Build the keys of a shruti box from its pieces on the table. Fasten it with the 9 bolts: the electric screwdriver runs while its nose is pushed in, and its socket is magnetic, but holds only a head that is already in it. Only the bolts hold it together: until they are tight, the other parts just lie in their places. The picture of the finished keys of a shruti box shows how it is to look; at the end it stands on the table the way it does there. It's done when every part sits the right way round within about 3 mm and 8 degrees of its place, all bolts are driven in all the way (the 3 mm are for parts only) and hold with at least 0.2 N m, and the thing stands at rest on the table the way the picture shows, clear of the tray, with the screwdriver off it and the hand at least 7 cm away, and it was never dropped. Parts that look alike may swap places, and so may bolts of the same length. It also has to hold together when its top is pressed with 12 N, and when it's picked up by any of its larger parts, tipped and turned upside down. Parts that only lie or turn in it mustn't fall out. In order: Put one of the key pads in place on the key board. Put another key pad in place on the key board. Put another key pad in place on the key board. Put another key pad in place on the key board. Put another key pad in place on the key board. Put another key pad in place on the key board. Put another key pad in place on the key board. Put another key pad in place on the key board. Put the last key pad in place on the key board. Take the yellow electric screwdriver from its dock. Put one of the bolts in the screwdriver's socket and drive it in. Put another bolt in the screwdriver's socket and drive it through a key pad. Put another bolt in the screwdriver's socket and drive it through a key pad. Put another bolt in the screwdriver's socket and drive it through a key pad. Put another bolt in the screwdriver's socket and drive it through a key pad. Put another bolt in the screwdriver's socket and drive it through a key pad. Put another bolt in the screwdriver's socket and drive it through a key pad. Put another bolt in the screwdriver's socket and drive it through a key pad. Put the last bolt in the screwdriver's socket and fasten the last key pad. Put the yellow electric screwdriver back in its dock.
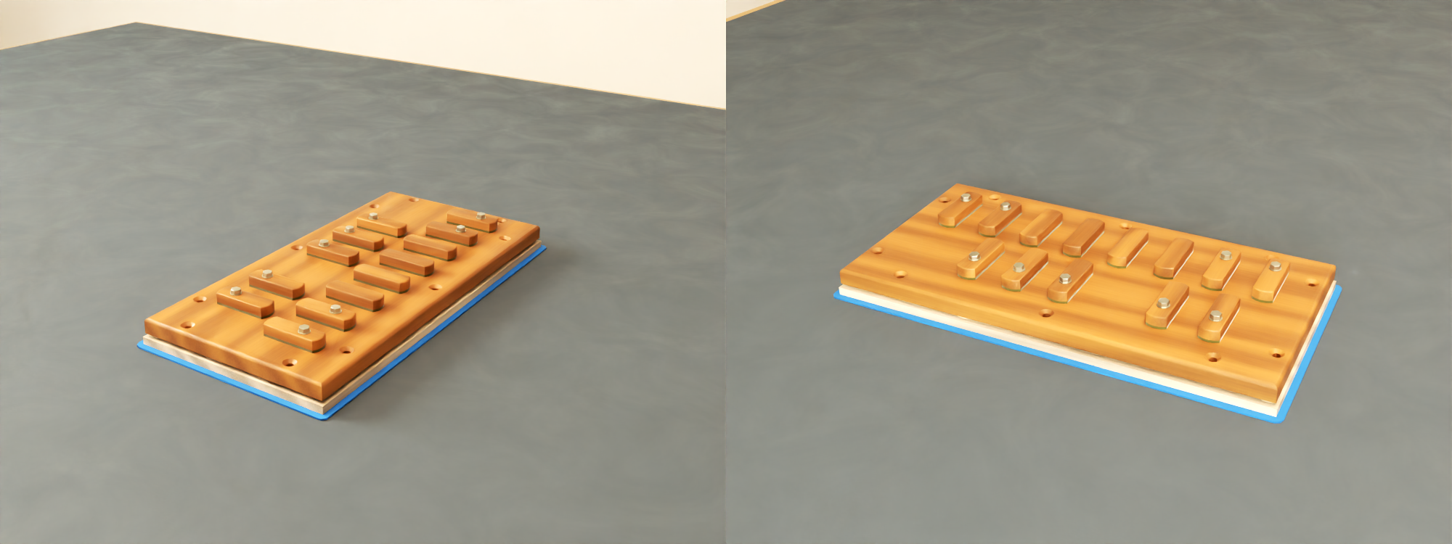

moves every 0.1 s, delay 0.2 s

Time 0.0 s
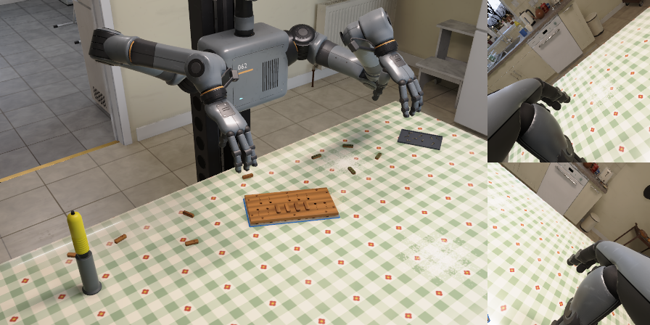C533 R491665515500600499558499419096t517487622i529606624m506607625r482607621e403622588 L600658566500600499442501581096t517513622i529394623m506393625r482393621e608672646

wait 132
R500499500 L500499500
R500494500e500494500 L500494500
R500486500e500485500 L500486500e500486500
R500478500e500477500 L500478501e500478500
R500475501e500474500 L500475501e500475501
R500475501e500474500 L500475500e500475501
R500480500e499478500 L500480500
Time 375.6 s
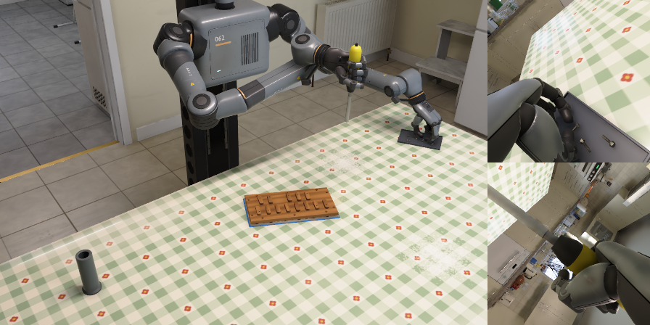C533 R576641566518504402598504518000t538557605i524536571m506536570r488532564e467670583 L660736647501600498427502568000t517465607i525441609m506456575r487460567e580691727

L500505500
L499499500
hold
hold
hold
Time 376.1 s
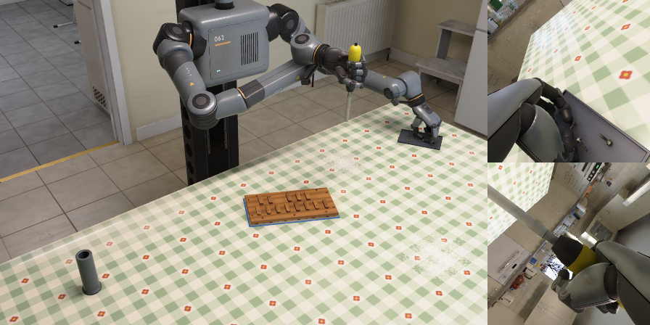C533 R576641566518504402598503518000t538557605i524536571m506536570r488532564e467670583 L660737646501600498427502568000t517465607i525441609m506456575r487460567e580692727

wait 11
L500500501
hold
L501500500
L501501500
L501502500
L500503500
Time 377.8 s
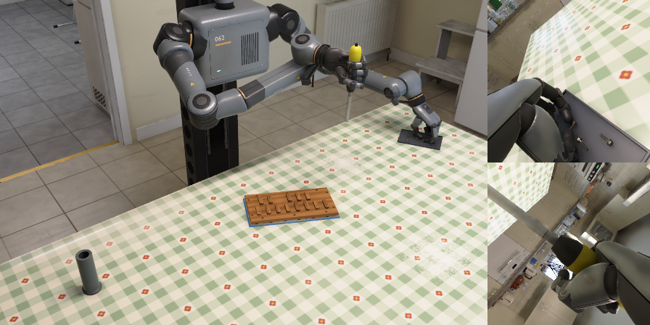C533 R576641566518504402598504518000t538557605i524536571m506536570r488532564e467670583 L660737646501600498427502568000t517465607i525441609m506456575r487460567e580692727

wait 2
Lt500499501i500502500
Lt501499500i500502499r500500499
Lt501496499i500504498m500500498r500500497
Lt501493497i499506497m500500497
Lr500500497
Li500504498m500500497r500500497
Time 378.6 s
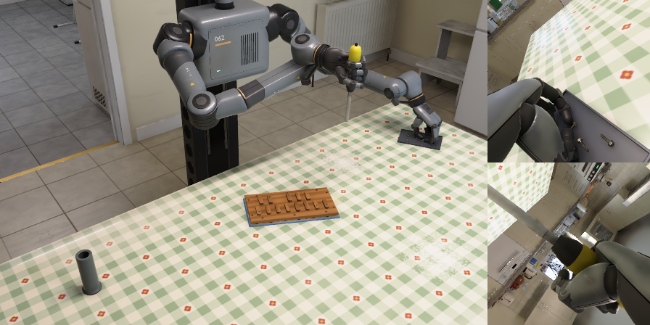C533 R576641566518504402598503518000t538557605i524536571m506536570r488532564e467670583 L660737646501600498427502568000t518463606i525445607m506456574r487460565e580692727

L500498500t501496499i500504498m500500497r500500497
Rr499511490 L500501500t500500501i500501500m500500497r500500497
Lm500500497r500499498
Lt500501501
Lt501500501m500500499
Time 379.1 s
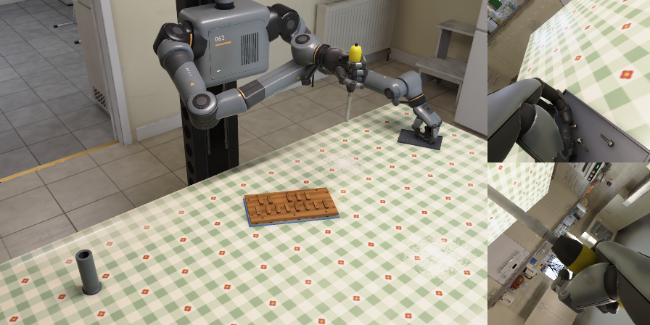C533 R576641566518504402598504518000t538557605i524536571m506536570r488532564e467670583 L660738646501600498427502568000t517460605i525447607m506456569r487460561e580692727

L499500500i500501500r500500501
L499498501m500500501
L500495501i500502500
L500493500t500499500
L499491499
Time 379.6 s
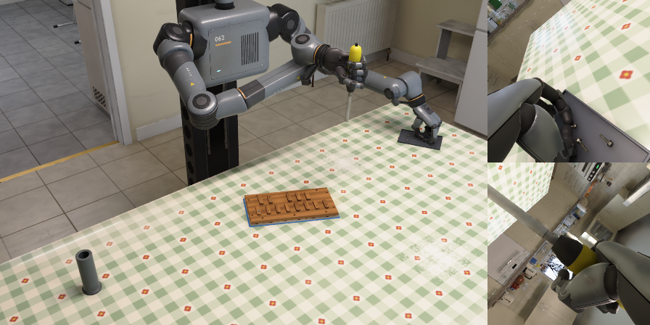C533 R576641566518504402598504518000t538557605i524536571m506536570r488532564e467670583 L660737647501600498427502568000t518460606i525447607m506456568r487459561e580692727

L499489500t500498500i500502499
L500488501
L500489501
L500492500i500503498
hold
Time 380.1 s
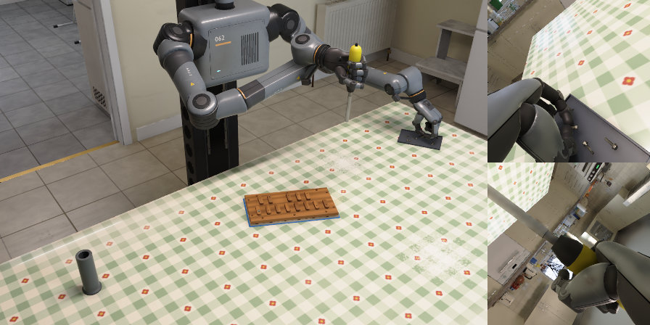C533 R576641566518504402598504518000t538557605i524536571m506536570r488532564e467670583 L660732646501600498427502568000t518460606i524447608m506456569r487459561e581690728

Lt500498499
hold
hold
hold
hold
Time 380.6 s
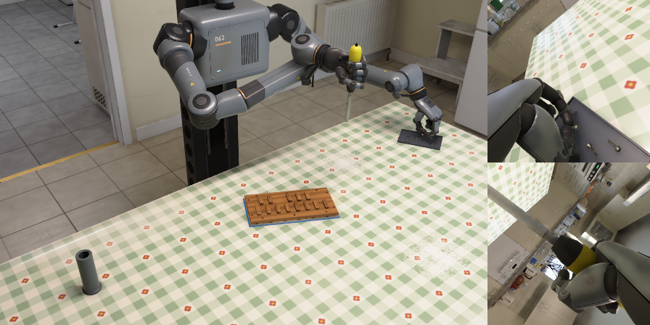C533 R576641566518504402598504518000t538557605i524536571m506536570r488532564e467670583 L660731646501600498427502568000t517459606i524448608m506456569r487459561e581690728

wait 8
Lt501499500
hold
hold
hold
hold
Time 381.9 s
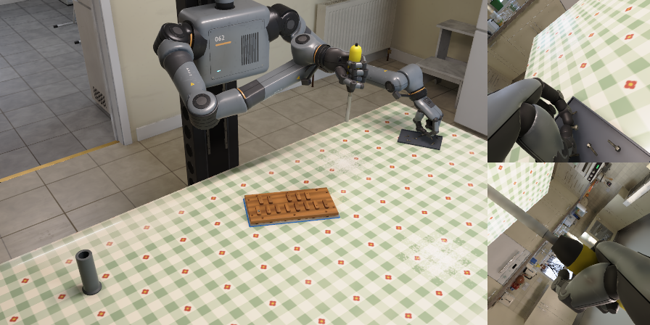C533 R576641566518504402598504518000t538557605i524536571m506536570r488532564e467670583 L660731646501600498427502568000t517459606i524448608m506456569r487459561e581690728

Rm500509486
hold
hold
hold
hold
hold
hold
Rm500510487
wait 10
Li500504498
hold
hold
hold
Rm500510488
hold
hold
hold
hold
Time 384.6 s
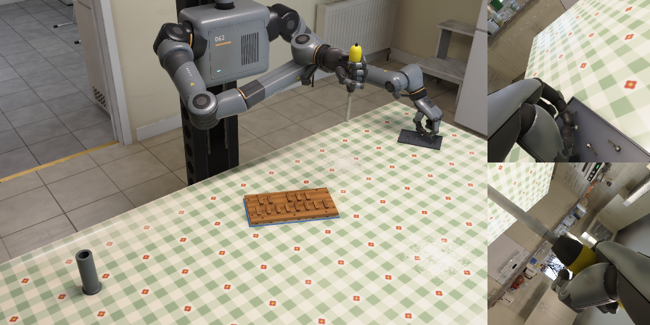C533 R576641566518504402598504518000t538557605i524536571m506536570r488532564e467670583 L660731646501600498427502568000t517460607i524448608m506456569r487459561e581690728

hold
hold
hold
hold
Lt502498500
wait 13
Lt501498500
hold
hold
Rm500510487
hold
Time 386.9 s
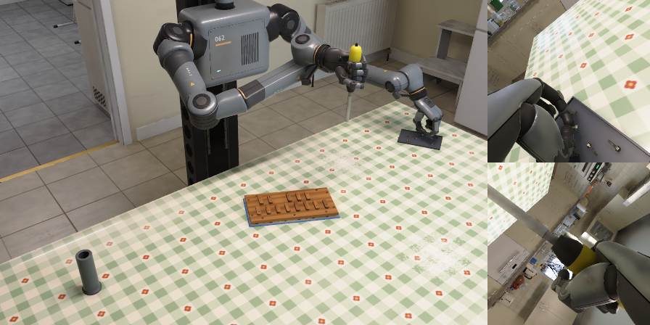C533 R576641566518504402598504518000t538557605i524536571m506536570r488532564e467670583 L660731646501600498427502568000t518459607i524448609m506456569r487459561e581690728

hold
L498497499
L494487496
L489476492500500501500
L483467488500500502500
Rr499511489 L477463484499500504500
L473465479497500509500
L471471476496500515500
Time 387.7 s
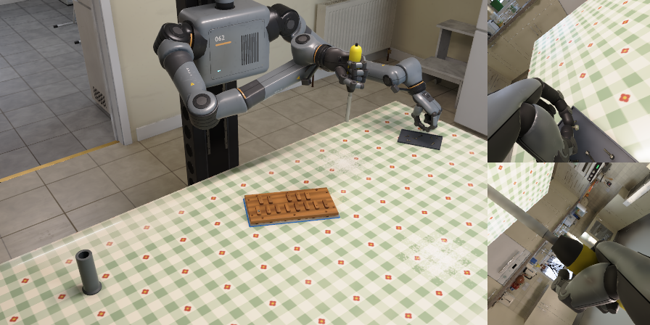C533 R576641566518504402598504518000t538557605i524536571m506536570r488532564e467670583 L654720642499600498427501568000t518459607i524448609m506456569r487459561e583688727

L469480474495500520500
L467486473493500525500
L466492473492501528500
L466497473492501529500
L466501473492500530500
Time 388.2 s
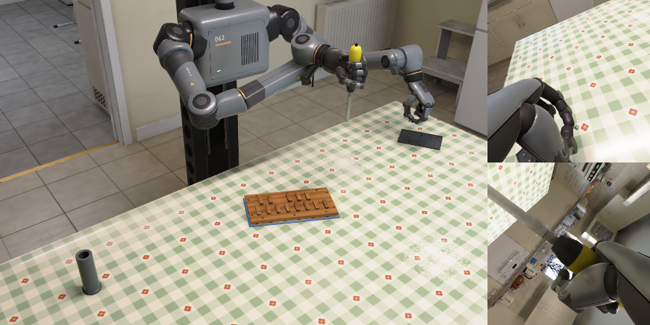C533 R576641566518504402598504518000t538557605i524536571m506536570r488532564e467670583 L636708628465593488430483569000t518459607i524448609m506456569r487459561e586689717

L466502474491500529500
L465502473491500529500
L465503473492500529500
L465503473492500529500
L465503473492500529500
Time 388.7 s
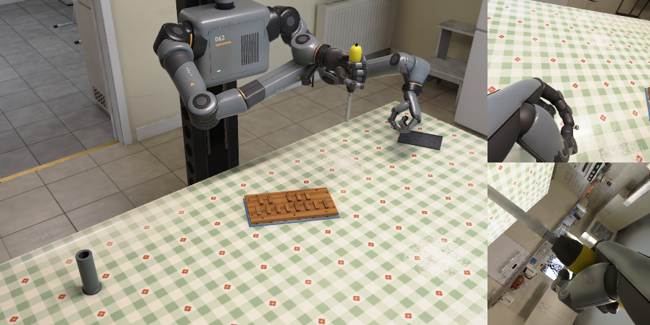C533 R576641566518504402598504518000t538557605i524536571m506536570r488532564e467670583 L615708613422559476447459574000t518459607i524448609m506456569r487459561e581696704

L464503472492500529500
L463504472492500529500
L463505473492500528500
L462505473492499525500
Rr499511490 L462505475494499520500
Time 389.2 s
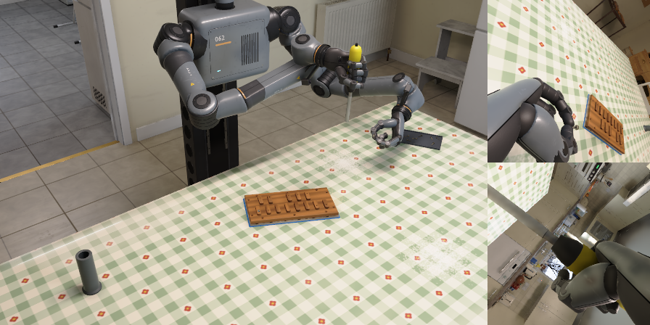C533 R576641566518504402598504518000t538557605i524536571m506536570r488532564e467670583 L595708598404506472473448581000t518459607i524448609m506456569r487459561e571704693

L464505477496500515500
L467504480498500508500
L471504483499500503500e490504499
L475504485e496502503
L481504488
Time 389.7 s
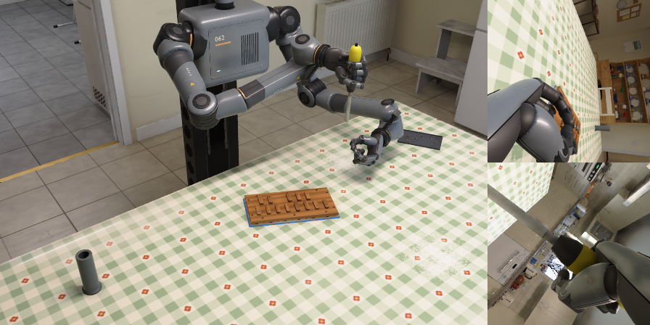C533 R576641566518504402598504518000t538557605i524536571m506536570r488532564e467670583 L575709585407476473488449585000t518459607i524448609m506456569r487459561e560708688

L489502494t500499500
hold
hold
hold
hold
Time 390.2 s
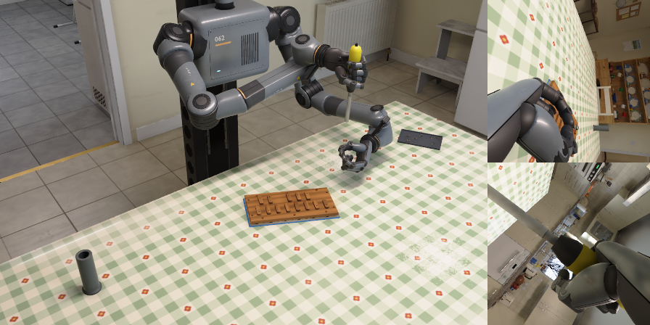C533 R576641566518504402598504518000t538557605i524536571m506536570r488532564e467670583 L569711581407476473488450586000t518459607i524448609m506456569r487459561e559708688

hold
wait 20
R499502500501498500500
R499512498502494498500
R498522495504489496500
R496529493505486495500
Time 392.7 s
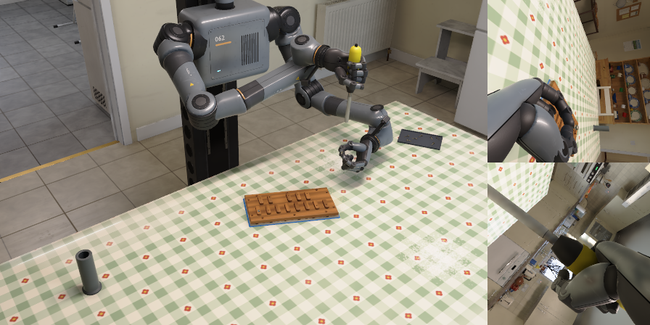C533 R576643566522504403598502522000t538557605i524536571m506536570r488532564e465671582 L569711581407476473488450586000t518459607i524448609m506456569r487459561e559708688

R495531492505485495500
R496533494505484496500
R497531495505485496500
R498526497504490497500
R499518498502494499500
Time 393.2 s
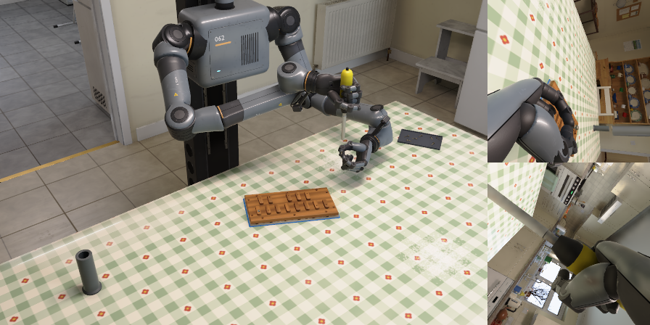C533 R575660562547509412588492547000t538557605i524536571m506536570r488532564e447681583 L569711581407476473488450585000t518459607i524448609m506456569r487459561e559708688

R500511500501497500500
R499507500
R500503501
hold
hold
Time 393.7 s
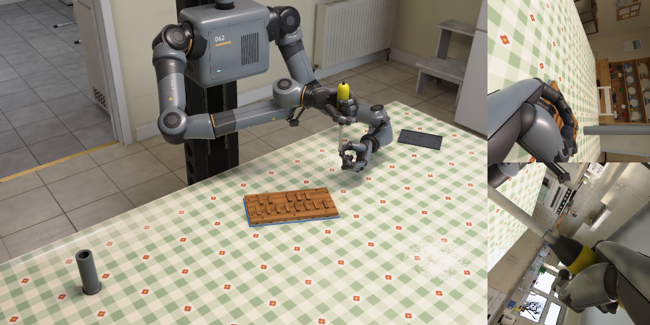C533 R575666562552510415585490551000t538557605i524536571m506536570r488532564e444685586 L569711581407476473488450585000t518459607i524448609m506456569r487459561e559708688

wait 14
R500500499
R501501497
R501501498
R500501500
hold
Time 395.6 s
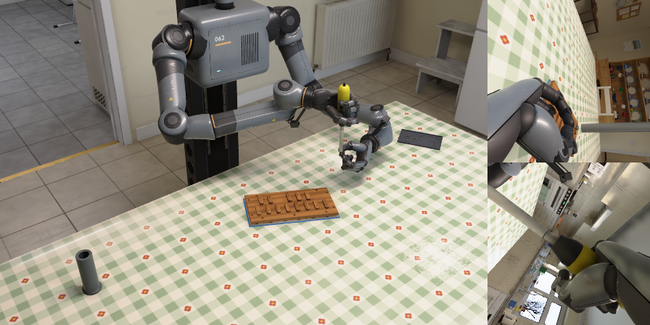C533 R575667561552510415585490551000t538557605i524536571m506536570r488532564e445685586 L569711581407476473488450585000t518459607i524448609m506456569r487459561e559708688

hold
R500500500
R500500500
hold
hold
hold
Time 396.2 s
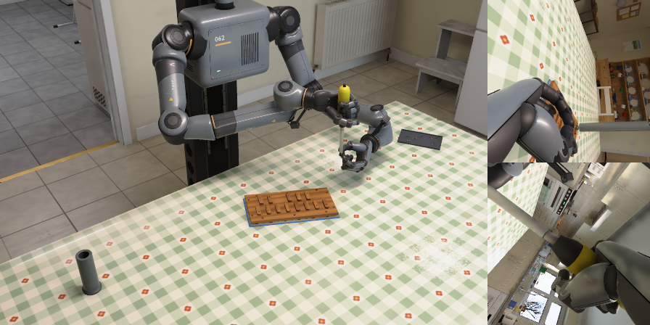C533 R575667561552510415585490551000t538557605i524536571m506536570r488532564e445685586 L569711581407476473488450585000t518459607i524448609m506456569r487459561e559708688

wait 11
R500500501
hold
R500501501
hold
R501500501 Lt501498500i500504497
hold
R500500501 L500499500
R500500501
